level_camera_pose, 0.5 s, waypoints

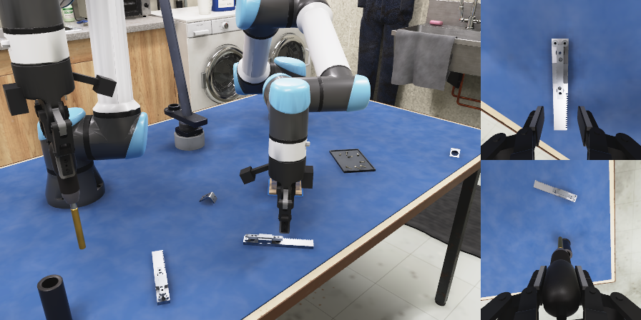R -275 282 596, 1 100 -1, 54 -1 -84, 35. L 90 521 789, 0 100 -1, 12 1 99, 42. Camera 592, -1 44 90, 100 1 0
R431570399501600499554499416035 L523630447500600499512501599042

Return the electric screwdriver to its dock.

R421573387500600499545499411025
